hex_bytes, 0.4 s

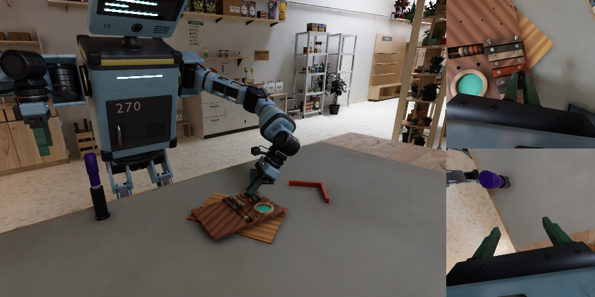R -485 190 644, 0 100 0, 49 0 -87, 85. L 84 426 805, -59 80 -5, -9 0 100, 12. Base. Camera 472, -1 31 95, 100 3 0

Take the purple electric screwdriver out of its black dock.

80080080080080080039B88580074E800800800E39800800800
